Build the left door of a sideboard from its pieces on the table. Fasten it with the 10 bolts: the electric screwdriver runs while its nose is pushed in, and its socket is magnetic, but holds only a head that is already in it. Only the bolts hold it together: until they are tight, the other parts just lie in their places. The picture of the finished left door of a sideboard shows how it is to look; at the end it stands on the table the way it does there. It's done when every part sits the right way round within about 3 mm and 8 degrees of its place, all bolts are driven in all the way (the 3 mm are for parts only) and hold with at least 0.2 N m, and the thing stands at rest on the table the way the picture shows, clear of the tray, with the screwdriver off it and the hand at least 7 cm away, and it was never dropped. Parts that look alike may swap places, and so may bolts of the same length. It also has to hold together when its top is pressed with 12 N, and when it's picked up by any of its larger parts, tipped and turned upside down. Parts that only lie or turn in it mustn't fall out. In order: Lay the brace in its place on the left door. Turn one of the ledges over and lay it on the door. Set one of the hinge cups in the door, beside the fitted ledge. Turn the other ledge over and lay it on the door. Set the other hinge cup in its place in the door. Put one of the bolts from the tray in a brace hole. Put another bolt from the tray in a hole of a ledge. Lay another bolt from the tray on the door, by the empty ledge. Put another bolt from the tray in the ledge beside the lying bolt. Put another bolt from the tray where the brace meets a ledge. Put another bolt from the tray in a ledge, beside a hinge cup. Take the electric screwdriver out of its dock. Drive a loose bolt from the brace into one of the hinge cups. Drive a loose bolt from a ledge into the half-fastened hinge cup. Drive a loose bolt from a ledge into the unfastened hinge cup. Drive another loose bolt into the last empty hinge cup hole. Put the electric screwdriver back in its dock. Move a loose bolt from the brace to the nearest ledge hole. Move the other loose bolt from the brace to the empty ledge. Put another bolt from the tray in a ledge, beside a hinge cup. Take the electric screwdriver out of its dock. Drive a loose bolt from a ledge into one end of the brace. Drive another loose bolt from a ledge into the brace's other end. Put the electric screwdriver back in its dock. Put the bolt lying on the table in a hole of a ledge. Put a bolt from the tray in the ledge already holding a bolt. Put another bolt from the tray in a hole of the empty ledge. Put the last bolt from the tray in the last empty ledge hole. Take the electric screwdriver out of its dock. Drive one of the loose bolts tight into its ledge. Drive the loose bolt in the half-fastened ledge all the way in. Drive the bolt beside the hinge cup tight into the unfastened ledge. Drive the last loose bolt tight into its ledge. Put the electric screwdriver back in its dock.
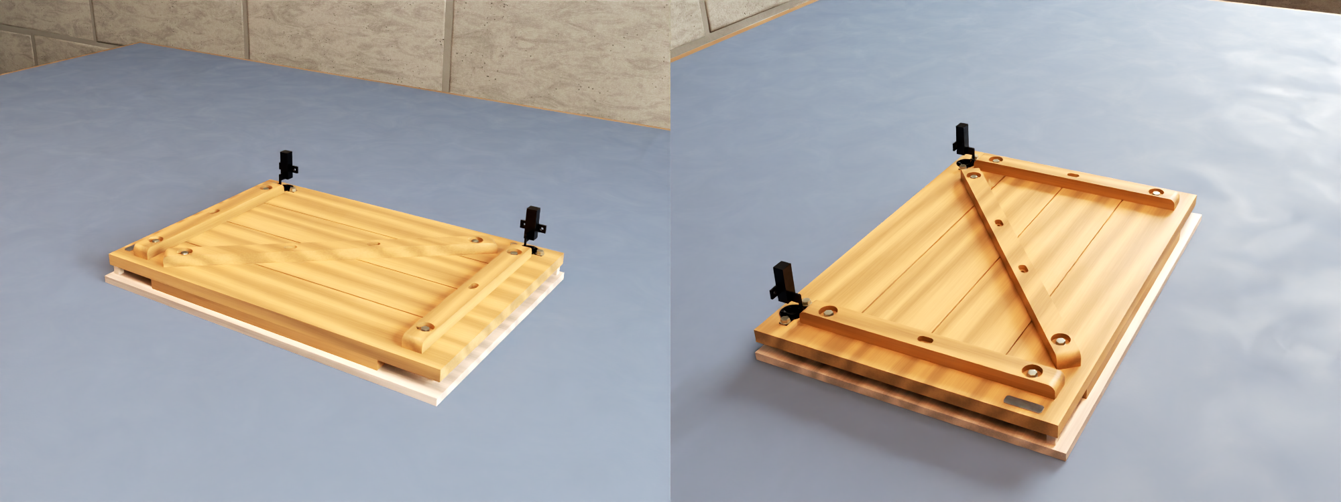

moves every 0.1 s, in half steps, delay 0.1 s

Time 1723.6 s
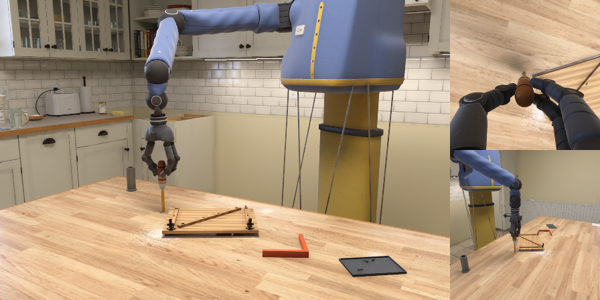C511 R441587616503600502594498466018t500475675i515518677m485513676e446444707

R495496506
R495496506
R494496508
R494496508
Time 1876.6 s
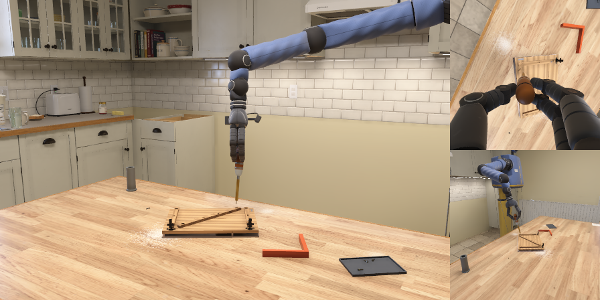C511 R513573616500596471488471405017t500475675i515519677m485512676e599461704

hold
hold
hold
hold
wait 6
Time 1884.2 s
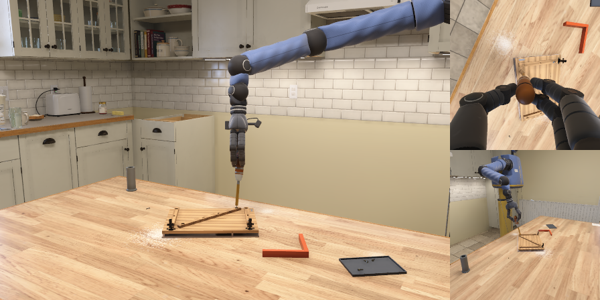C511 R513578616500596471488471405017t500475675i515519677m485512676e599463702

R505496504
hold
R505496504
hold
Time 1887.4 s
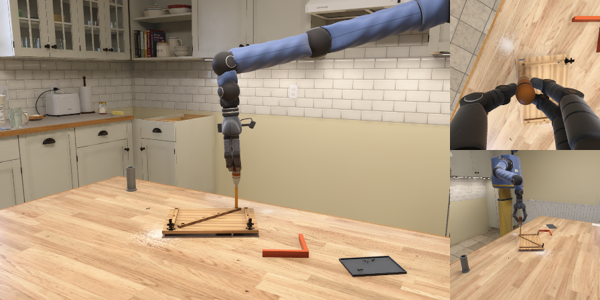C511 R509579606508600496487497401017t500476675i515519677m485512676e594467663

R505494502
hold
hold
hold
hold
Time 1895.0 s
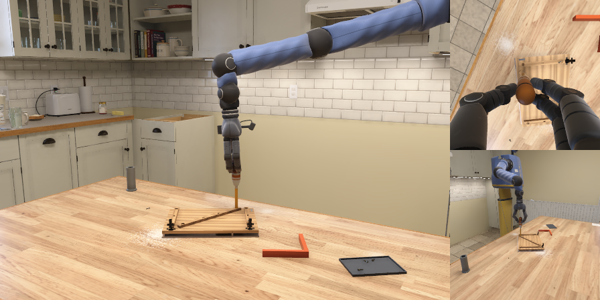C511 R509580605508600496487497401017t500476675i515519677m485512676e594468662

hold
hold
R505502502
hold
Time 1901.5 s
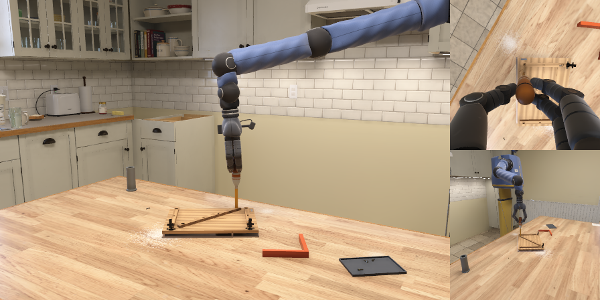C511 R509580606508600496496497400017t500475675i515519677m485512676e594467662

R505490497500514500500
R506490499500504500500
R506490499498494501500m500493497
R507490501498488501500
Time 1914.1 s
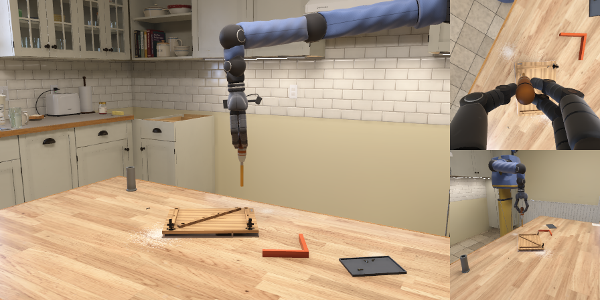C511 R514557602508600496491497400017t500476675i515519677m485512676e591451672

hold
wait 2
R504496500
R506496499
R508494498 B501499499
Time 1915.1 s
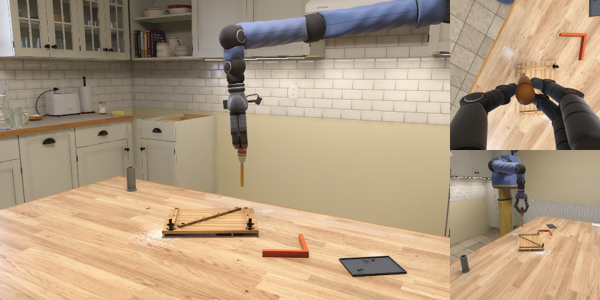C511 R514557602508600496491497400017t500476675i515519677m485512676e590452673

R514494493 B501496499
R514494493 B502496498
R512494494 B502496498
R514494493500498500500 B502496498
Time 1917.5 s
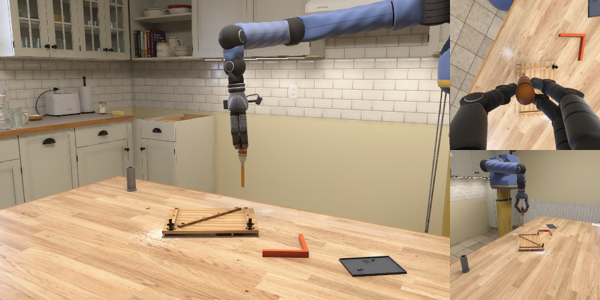C511 R515557601508600496491496400017t500476675i515519677m485512676e572453689

R534494475 B505488495
R534494475500498500500 B505488494
R534496475 B506487494
R535496473500498500500e499502479 B506487494
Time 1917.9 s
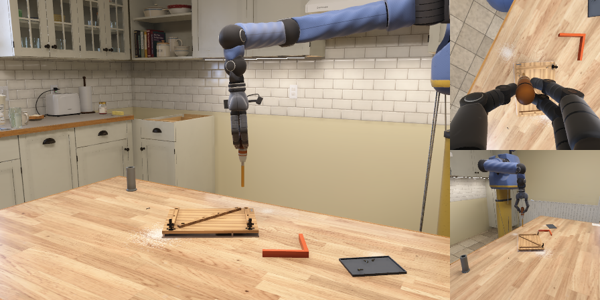C511 R515557601508600496491497401017t500476675i515519677m485512676e567454693

R534496472499496498500 B506487494
R537494472 B506486494
R537496472500498500500 B506486494
R537494472500498500500 B506487494
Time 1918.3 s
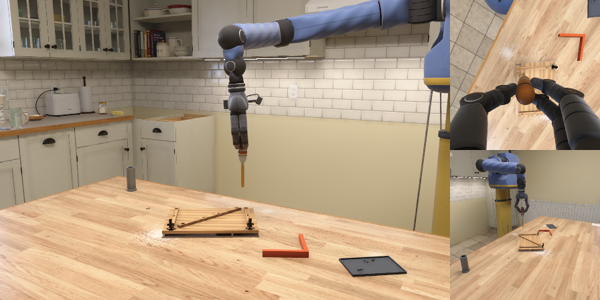C511 R515557601509600495491496400017t500476675i515519677m485512676e562455696

R538494471500498500500e497502481 B506486494
R540494469500496500500 B506485494
R538494470 B506486494
R539496472 B506486493
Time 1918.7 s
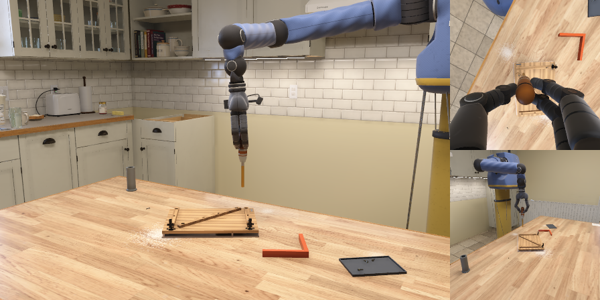C511 R515557600508600496491496400017t500476675i515519677m485512676e556455699

R539494469500498500500 B507485493
R540494470500496500500e497500478 B507485494
R540494470 B506485493
R539494468500498500500 B507485493
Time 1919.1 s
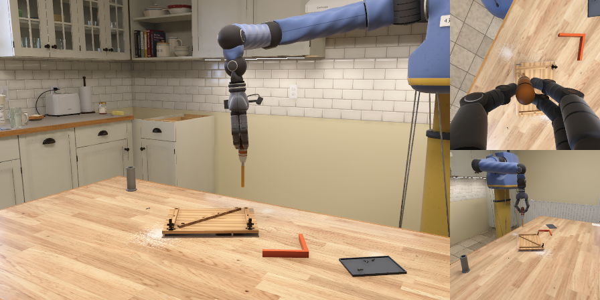C511 R515557600508600496491497400017t500476675i515519677m485512676e549456701

R541496468499496498500 B507485493
R541496468e495502476 B506484493
R542494469500498500500 B507484494
R541494468500496500500 B507484493
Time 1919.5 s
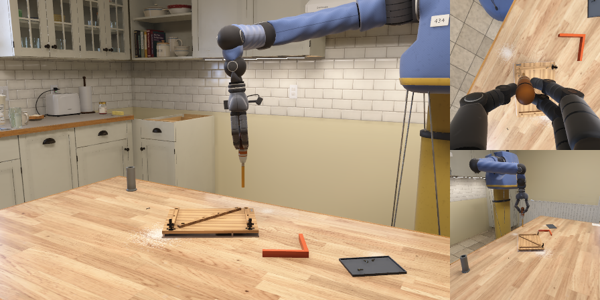C511 R515557600509600496491496400017t500476675i515519677m485512676e543456704

R541494465 B507484492
R543494468500498500500e497502472 B507484493
R543494467500498500500 B507484493
R543494467500496500500 B507484493
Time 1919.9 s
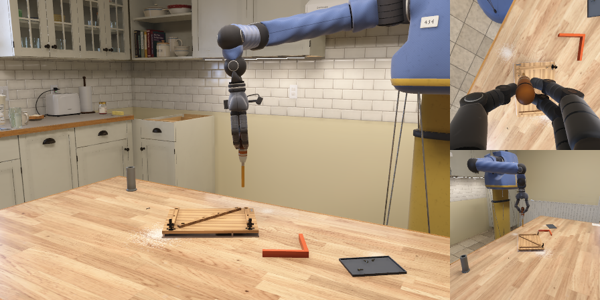C511 R515557600508600496491497400017t500476675i515519677m485512676e536457706

R543496467 B507484493
R543496467500498500500e498502471 B507484493
R542496466500496500500 B507484493
R542496466 B507484493
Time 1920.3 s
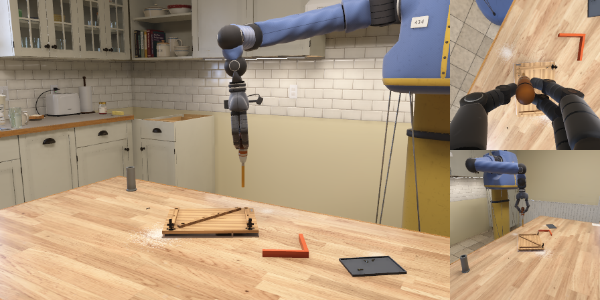C511 R515557600508600496491497400017t500476675i515519677m485512676e529458707

R543496468500498500500e497504471 B507484493
R543494467500496500500 B507484493
R542494466 B507484493
R543496467499498498500e498502470 B507484493
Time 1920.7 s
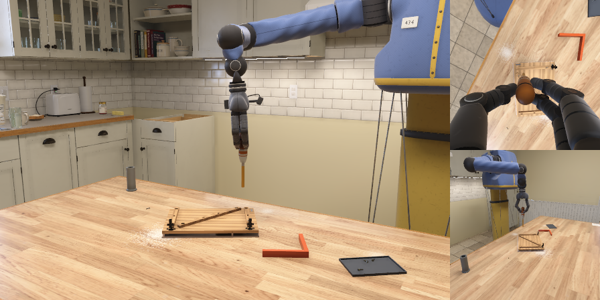C511 R515557600508600496491497400017t500476675i515519677m485512676e522458708

R543496467499498498500 B507484492
R541494468500496500500 B507484493
R541494467 B507484493
R542494466500498500500e498500467 B507484493
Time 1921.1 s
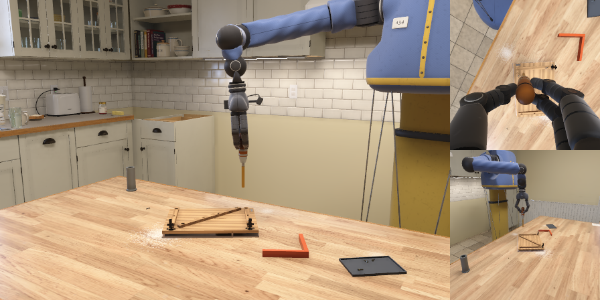C511 R515557600508600496491497400017t500476675i515519677m485512676e516459708

R543496467500498500500 B507485493
R541494468500496500500 B507485493
R541496468e499502469 B507484493
R540496469500498500500 B507485493
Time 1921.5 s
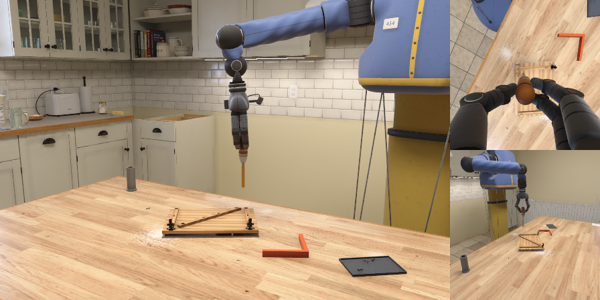C511 R515557599508600496491497400017t500476675i515519677m485512676e509459708

R539496469500496500500 B506485493
R541494467 B506485493
R540494470500498500500m500495498e501500469 B507485494
R539496468 B507485494
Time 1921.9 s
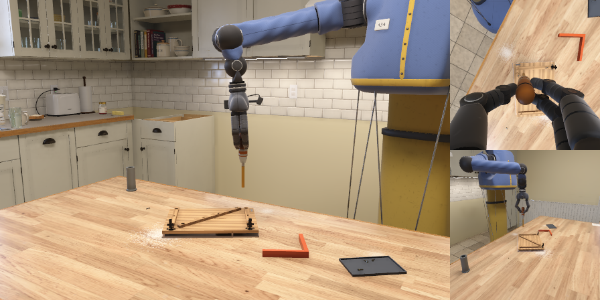C511 R515557599508600496491497400017t500476675i515519677m485512676e504460708

R536496468500498500500 B506486494
R539496471500496500500e500502469 B506486493
R538494471 B506486493
R537494472499498499500 B506486494
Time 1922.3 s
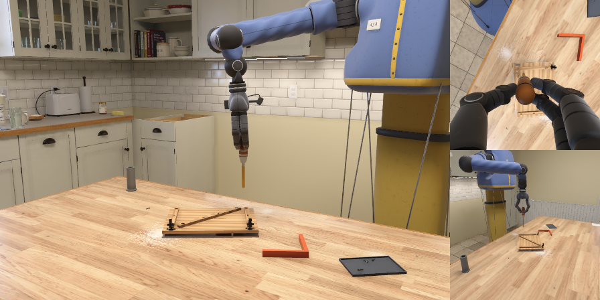C511 R515557599508600496491497400017t500476675i515519677m485512676e498460707

R537496472 B506486494
R535496473500498500500e503500469 B506487494
R535496473500496500500 B506487494
R534496474 B506487495
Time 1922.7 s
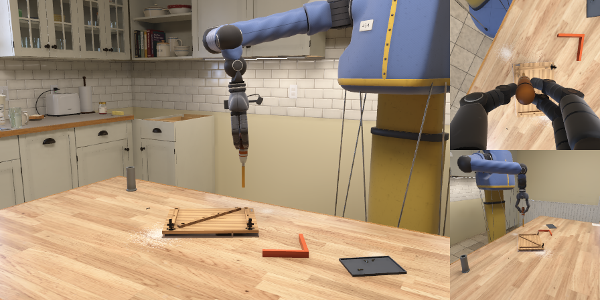C511 R515557599509600496490497401017t500476675i515519677m485512676e493460707

R535498475500498500500 B506487495
R533496474500498500500e502498469 B505488494
R532494475500498500500 B505488494
R532494475500498500500 B505488495
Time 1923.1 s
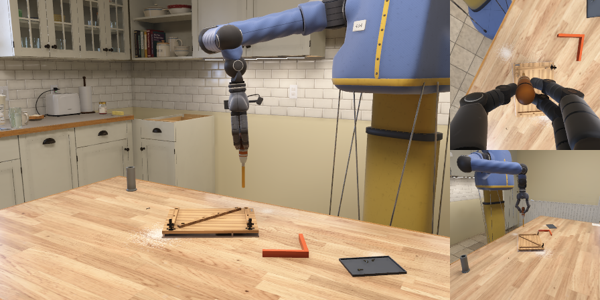C511 R515557599509600496491497400017t500476675i515519677m485512676e489460706

R530494476500498500500 B505488495
R530496476500498500500 B505489495
R529496477500498500500 B505490495
R529496477500498500500e504498474 B505490495
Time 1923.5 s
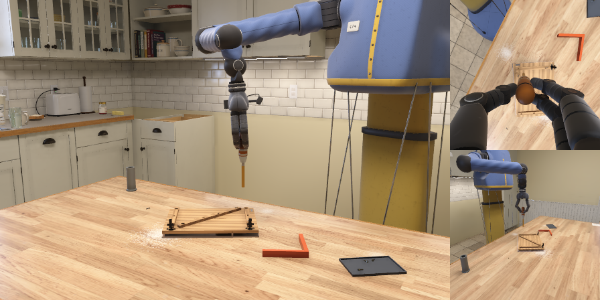C511 R515557599509600496491497400017t500476675i515519677m485512676e485461705

R529496477500498500500 B504490496
R527496479 B504490496
R526496483500498500500 B504490496
R524494481 B504491496
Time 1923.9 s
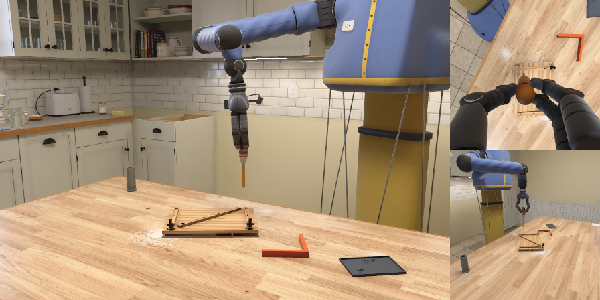C511 R515557599509600496491497400017t500476675i515519677m485512676e482461704

R524496481500498500500 B504491496
R524498481e503498479 B504491496
R523496483 B504492497
R522494484500498500500 B503493497
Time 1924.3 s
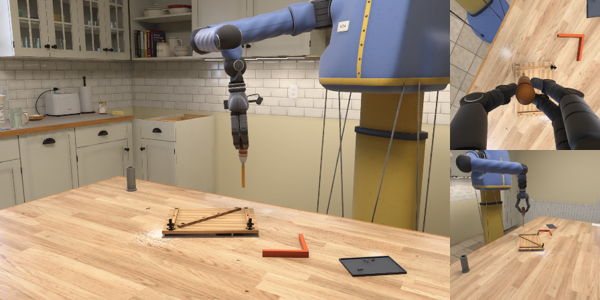C511 R515557599509600496491497400017t500476675i515519677m485512676e480461704

R521494484 B503493496
R520496486 B503493497
R519496487499498502500 B503493497
R519496487 B503494497
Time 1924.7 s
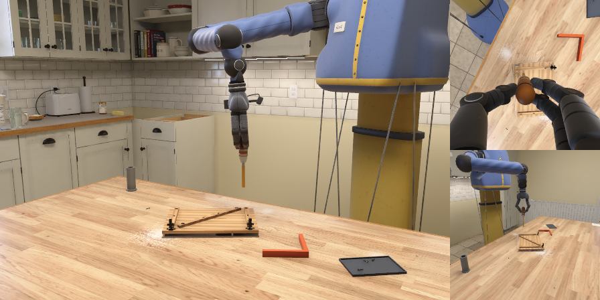C511 R515557599509600496491497400017t500476675i515519677m485512676e478461703

R516496487 B503495498
R516496487 B502495498
R515496489 B502495498
R515496492500498500500e502496488 B502495498
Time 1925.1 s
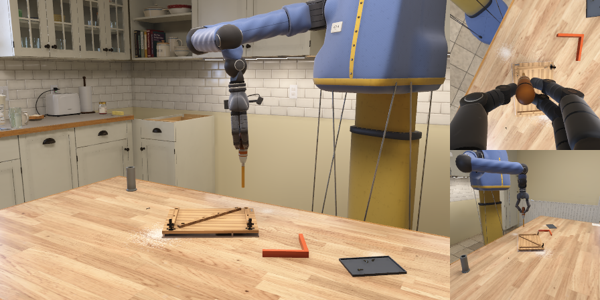C511 R515557598508600496491496400017t500476675i515519677m485512676e476462702

R512496492 B502496498
R512496492 B502496498
R511496493 B501497498
R509496495 B501497499
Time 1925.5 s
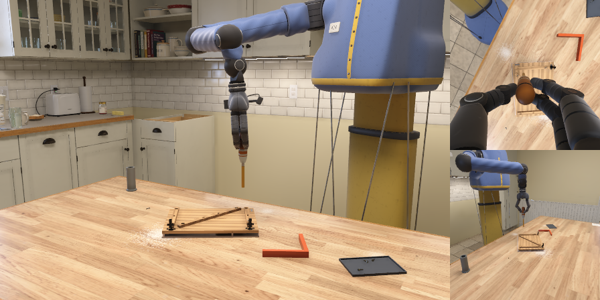C511 R515557599508600496491496400017t500476675i515519677m485512676e475461702

R509496495
R508496496 B501498499
R505496497
R504496498
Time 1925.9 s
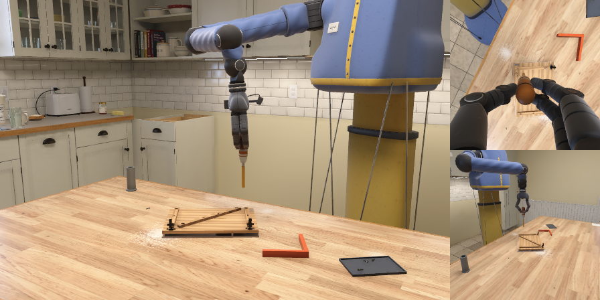C511 R515557599508600496491497400017t500476675i515519677m485512676e474462702

R505496497 B500499500
hold
hold
hold
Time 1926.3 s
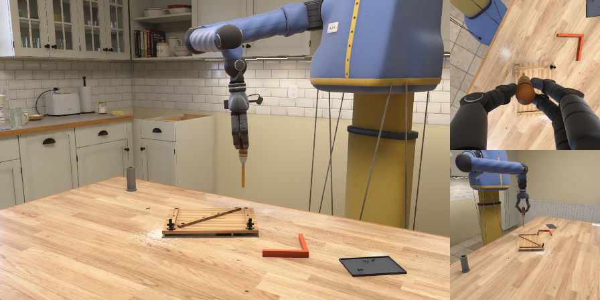C511 R515557599508600496491497400017t500476675i515519677m485512676e474462702

hold
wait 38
Re497492500
Re494470498
Re492452494
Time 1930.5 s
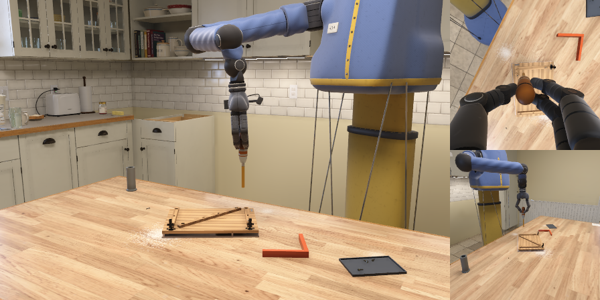C511 R515557599508600496491496401017t500476675i515519677m485512676e474461702

Re494442492
Re494444492
Re495442491
Re498444490
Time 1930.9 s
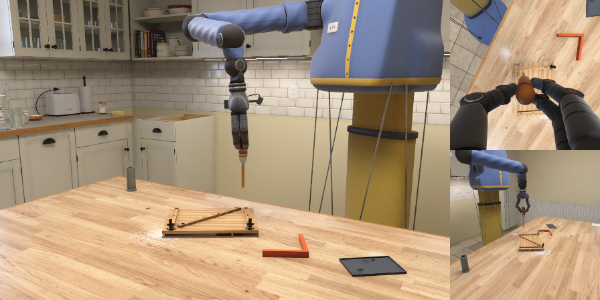C511 R515557598508600496491497400017t500476675i515519677m485512676e473449700

Re499442489
Re500444487
Re503446487
Re504444485
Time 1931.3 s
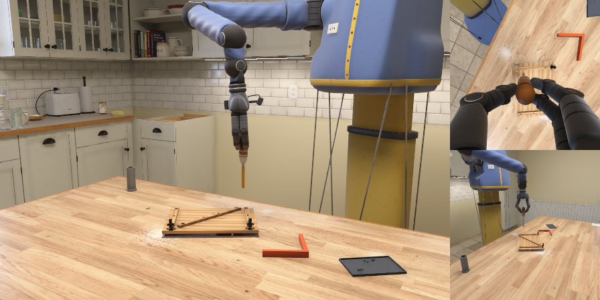C511 R515557599508600496491497400017t500476675i515519677m485512676e472436696

hold
hold
Re500498503
hold
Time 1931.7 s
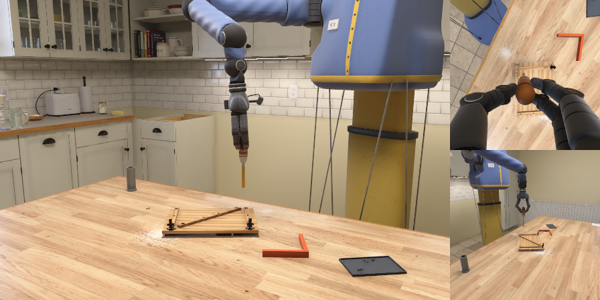C511 R515557598508600496491497400017t500476675i515519677m485512676e473429694

hold
hold
hold
hold
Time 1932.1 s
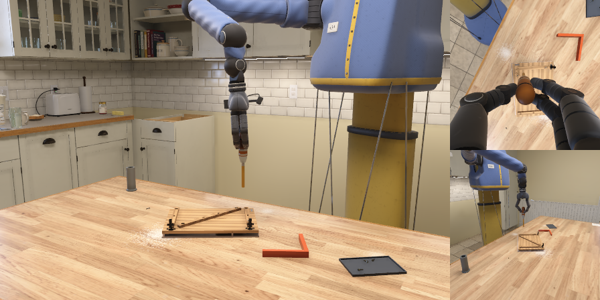C511 R515557599508600496491496400017t500476675i515519677m485512676e473428694

hold
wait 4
R499500504494508498500
R495504509487520494500
R492510519479532491500
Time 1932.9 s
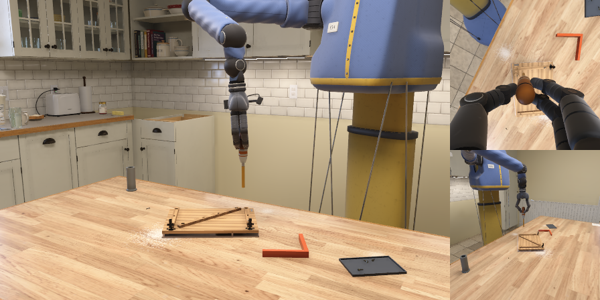C511 R515557599509599494488495401017t500476675i515519677m485512676e472429697

R488516524471544484500
R485522524468548479500e481576650
R487528523466550475500
R489532520467550471500
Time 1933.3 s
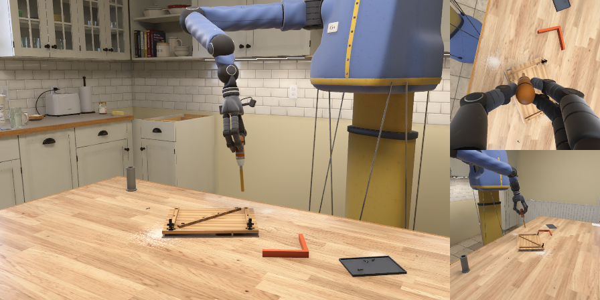C511 R512561603514595472458480411017t500476675i515519677m485512676e468441722

R489538520467548468500e517592648
R491542521468546463500
R492542522468544461500
R491546524469540459500
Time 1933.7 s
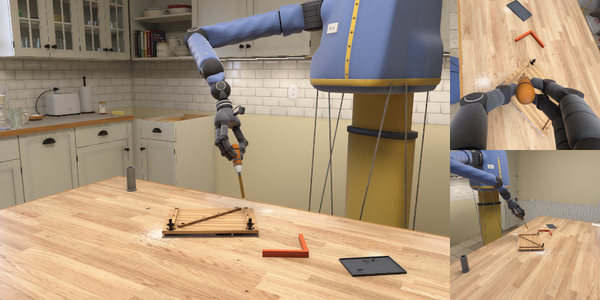C511 R509570606520581446425477438017t500476675i515519677m485512676e470460752

R490550525470538458500
R492544522473532463500e545570578
R495534516479522472500
R500526500487512484500
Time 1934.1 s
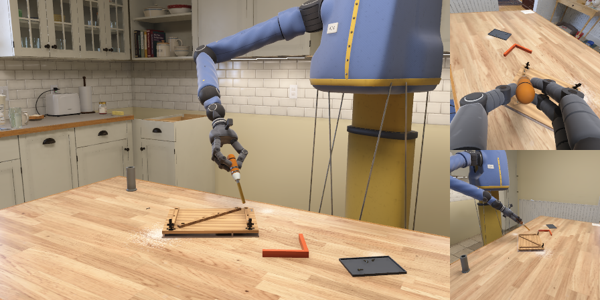C511 R507580610523562425407493465017t500476675i515519677m485512676e479478772

R503522487
R504518483
R504520488
R505512497
